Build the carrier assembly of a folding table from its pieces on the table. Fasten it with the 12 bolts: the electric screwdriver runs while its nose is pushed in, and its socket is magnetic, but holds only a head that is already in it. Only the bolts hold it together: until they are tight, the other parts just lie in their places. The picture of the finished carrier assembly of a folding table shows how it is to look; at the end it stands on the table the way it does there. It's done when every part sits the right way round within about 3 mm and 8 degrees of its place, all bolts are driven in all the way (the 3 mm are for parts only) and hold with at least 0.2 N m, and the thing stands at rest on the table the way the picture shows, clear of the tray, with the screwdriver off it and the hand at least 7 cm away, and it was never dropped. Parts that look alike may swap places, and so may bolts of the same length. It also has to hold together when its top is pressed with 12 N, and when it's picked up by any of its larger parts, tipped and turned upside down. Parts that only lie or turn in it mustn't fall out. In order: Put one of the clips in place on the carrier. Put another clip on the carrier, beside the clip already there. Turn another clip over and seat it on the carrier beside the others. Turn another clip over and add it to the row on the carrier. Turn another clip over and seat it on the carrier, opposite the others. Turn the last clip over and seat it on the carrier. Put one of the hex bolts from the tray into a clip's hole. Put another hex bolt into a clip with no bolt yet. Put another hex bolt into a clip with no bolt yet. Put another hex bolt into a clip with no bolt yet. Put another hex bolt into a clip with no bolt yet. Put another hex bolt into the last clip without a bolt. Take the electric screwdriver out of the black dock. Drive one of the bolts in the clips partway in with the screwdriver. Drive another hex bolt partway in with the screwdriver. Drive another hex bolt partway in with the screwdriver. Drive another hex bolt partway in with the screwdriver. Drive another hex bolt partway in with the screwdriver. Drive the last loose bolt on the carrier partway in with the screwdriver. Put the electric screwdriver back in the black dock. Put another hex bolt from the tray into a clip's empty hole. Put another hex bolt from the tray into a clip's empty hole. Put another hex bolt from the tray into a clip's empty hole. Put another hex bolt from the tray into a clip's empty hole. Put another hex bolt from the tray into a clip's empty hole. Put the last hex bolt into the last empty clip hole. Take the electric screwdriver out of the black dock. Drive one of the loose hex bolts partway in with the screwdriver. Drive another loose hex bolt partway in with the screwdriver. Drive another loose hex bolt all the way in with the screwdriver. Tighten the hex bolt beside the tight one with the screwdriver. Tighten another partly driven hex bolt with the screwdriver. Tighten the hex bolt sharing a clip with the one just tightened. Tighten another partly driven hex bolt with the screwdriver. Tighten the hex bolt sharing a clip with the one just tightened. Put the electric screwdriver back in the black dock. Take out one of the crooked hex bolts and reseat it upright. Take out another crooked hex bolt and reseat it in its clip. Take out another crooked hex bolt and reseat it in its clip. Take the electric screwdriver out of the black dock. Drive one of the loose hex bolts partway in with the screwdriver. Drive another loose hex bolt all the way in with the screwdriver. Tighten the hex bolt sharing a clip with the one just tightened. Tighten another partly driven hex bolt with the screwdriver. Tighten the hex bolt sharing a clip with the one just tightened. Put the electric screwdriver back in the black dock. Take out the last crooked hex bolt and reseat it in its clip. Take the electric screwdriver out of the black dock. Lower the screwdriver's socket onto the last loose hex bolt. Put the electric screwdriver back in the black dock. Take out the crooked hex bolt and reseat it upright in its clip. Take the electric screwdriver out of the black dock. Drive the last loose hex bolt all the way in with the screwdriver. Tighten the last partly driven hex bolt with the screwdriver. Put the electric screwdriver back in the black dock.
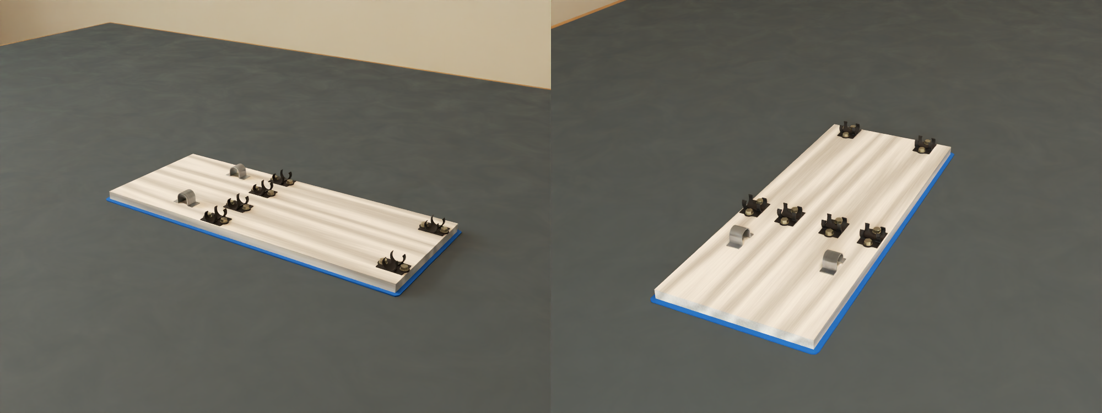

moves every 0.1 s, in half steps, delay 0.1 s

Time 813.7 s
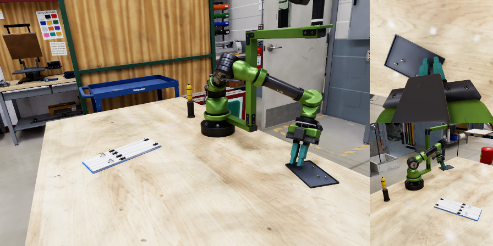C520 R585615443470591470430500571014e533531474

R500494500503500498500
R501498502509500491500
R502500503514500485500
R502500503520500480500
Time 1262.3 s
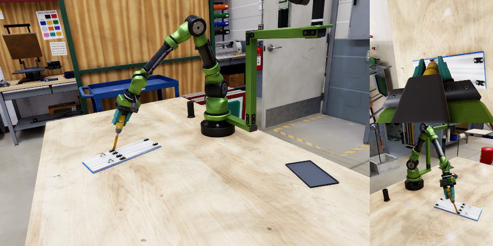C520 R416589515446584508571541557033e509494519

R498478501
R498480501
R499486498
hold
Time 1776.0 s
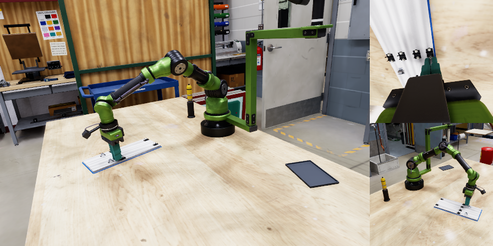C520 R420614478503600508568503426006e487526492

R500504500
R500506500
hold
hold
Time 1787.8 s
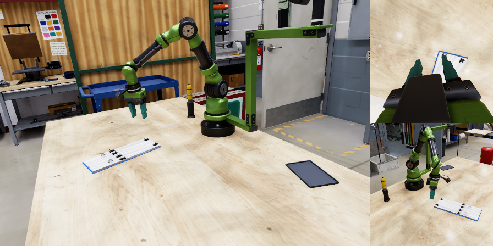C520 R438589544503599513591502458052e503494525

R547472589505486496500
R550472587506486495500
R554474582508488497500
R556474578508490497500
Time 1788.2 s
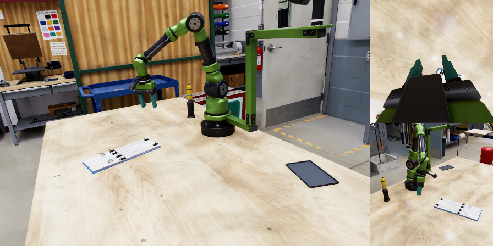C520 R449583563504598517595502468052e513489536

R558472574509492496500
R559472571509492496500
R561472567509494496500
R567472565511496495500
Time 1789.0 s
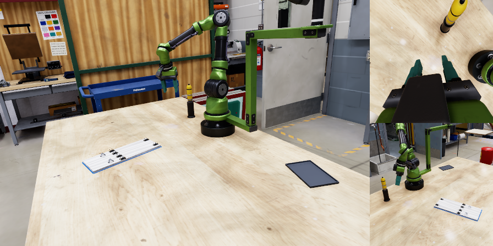C520 R477572591506595531597501477052e546491562

R575472552512498496500
R574474548512500496500
R564476540511500495500e561524495
R551482530509500496500
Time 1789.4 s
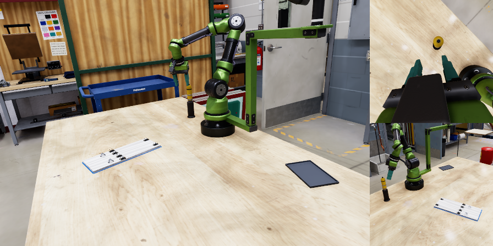C520 R492566601508592539598501479052e562497563

R532496521
R519510516
R508514511502500499500
R502510506
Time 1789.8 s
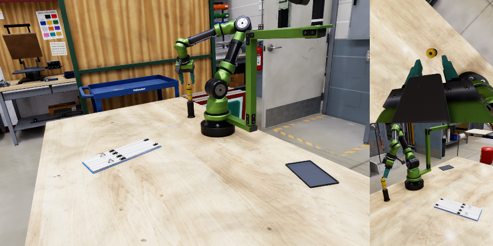C520 R497567605509591541598500479052e566498562

R500506503
hold
R500500500
hold
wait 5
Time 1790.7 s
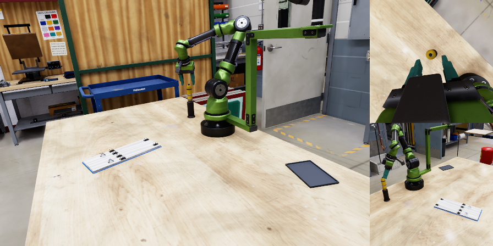C520 R497568605509591541598500479052e566498562

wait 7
R500502500
R500504503
R502512506
R503524510
R502536516
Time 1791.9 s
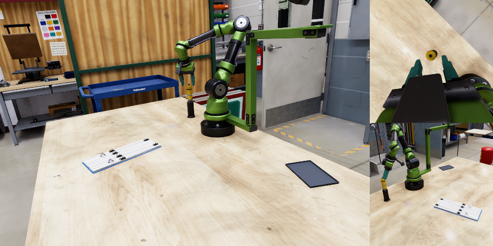C520 R498571606509591541598500479052e565498563

R502542520
R504540519
R505534516
R503530515
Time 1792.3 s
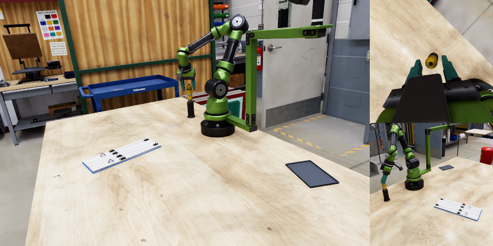C520 R498579611509591541598500479052e561496564

R502528513
R503526510
R503526510
R503522510
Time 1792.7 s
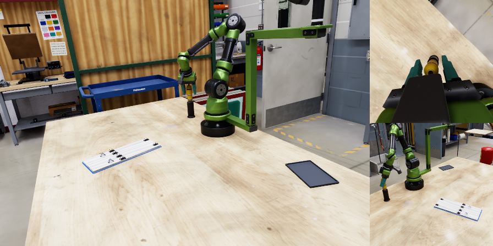C520 R499585613509591541598500479052e557495565

R501518509
R502514506
hold
R500502500
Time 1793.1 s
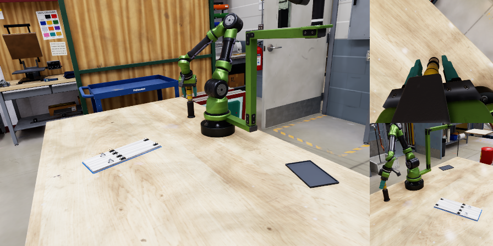C520 R499588615509591541598500479052e555494566

hold
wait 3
Re407456402
hold
hold
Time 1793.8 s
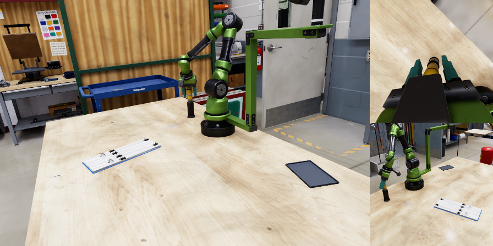C520 R499587614509591542598500479052e545489554

R498504501500500500500
hold
hold
hold
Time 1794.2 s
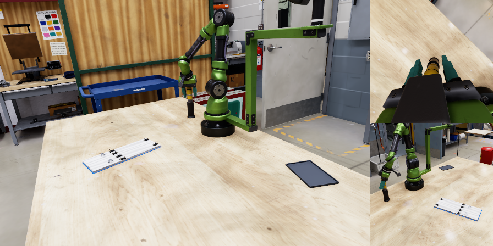C520 R499588615509591541598500478052e543489553

R500500500500500500460
R500500500500500500460
R500500500500500500460
hold
R500500500500500500460
R500500500500500500466
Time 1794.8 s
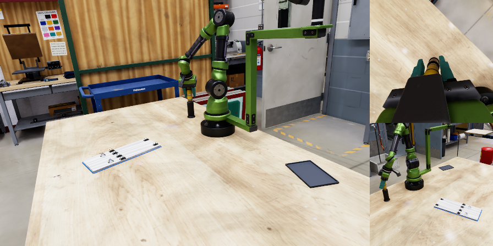C520 R499588615509591541598500478034e543489553

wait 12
R500498500
R500494500
R500484500
R500470500
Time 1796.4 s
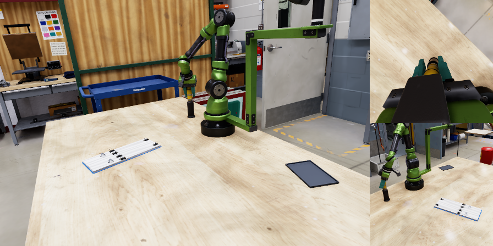C520 R499587615509591541598500479034e544489553

R500454500
R500442500
R500434500
R500432500
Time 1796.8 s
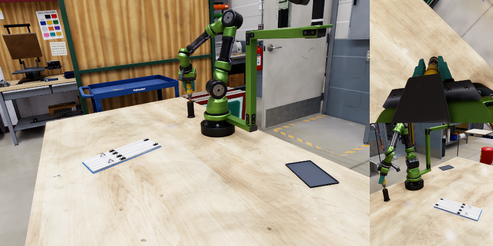C520 R499575614509591541598500479034e554491553

R500432500e533512498
R500432500
R496434498
R489436495500498500500
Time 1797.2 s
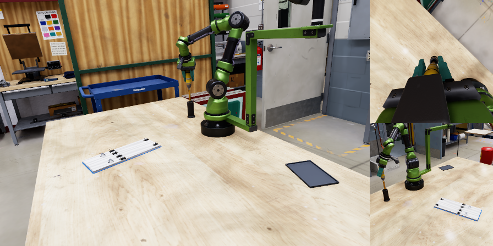C520 R499561614509591541598500479034e560493552

R476448488500496500500
R460466475500492500500
R441486463500488500500
R429504453500484500500
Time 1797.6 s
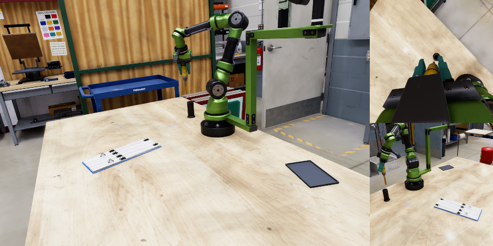C520 R491553609507591542599500484034e557492552

R423514447500482500500
R422520443500480500500e458488510
R422520440500480500500
R424518436500482500500
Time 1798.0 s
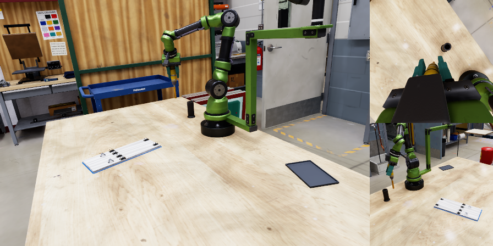C520 R474557597501590543600499498034e547490553

R426518432498482501500
R430520430498482501500
R434520429500482503500
R436518425501480502500
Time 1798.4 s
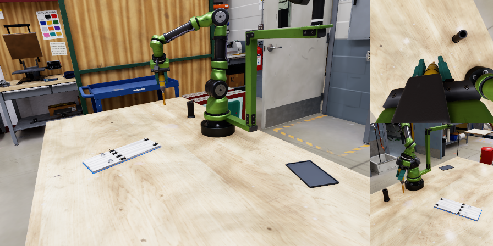C520 R459561582495591542599500511034e536488550

R439518423500480500500
R443520418498482501500
R448520414498482501500
R452518414500482500500
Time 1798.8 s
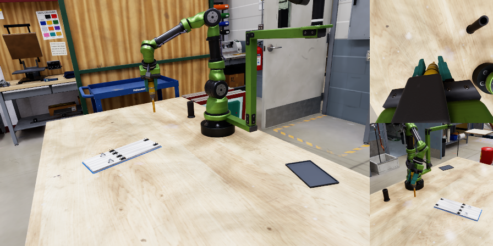C520 R447566565490590541597500525034e526487546

R454518410500480500500
R458518404498480501500
R462518399498482501500
R465516397500482500500
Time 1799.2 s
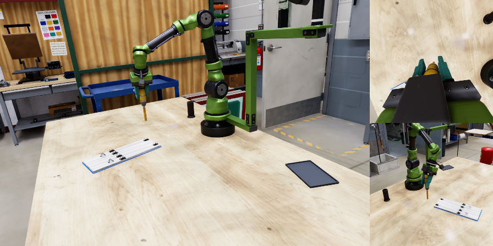C520 R438570545484591539592500538034e517488539

R468518395500482500500
R470518391498482501500
R475518387498480501500
R476518384500480500500
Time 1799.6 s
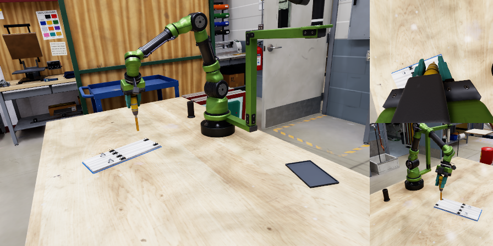C520 R432574521479591537586500550034e509491530

R477520386500482500500
R479518389500484500500
R483518401498484501500
R488518425498488501500
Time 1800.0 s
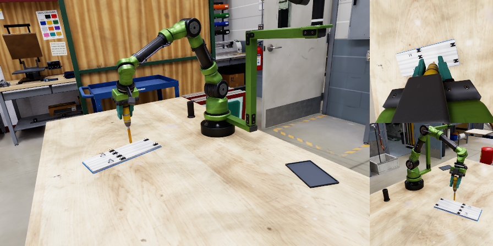C520 R427579498474591534579500561034e501497519

R492522454500492500500
R496528481
R498528494
R500520500
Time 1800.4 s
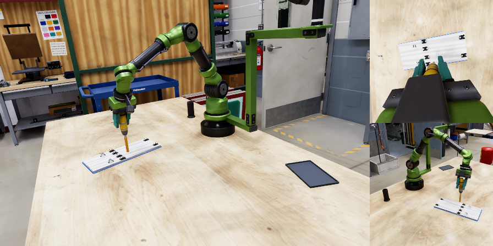C520 R426584491473590533577500563034e498500515

R500510500
hold
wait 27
R500500500
R500502500
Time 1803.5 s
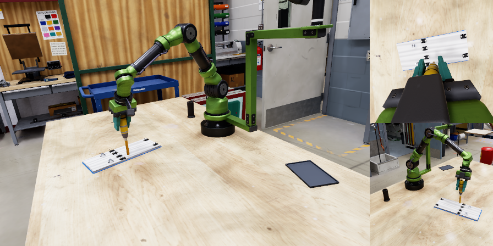C520 R426586491473590533577500563034e498500514

R500504500
R500506500
R500506500
hold
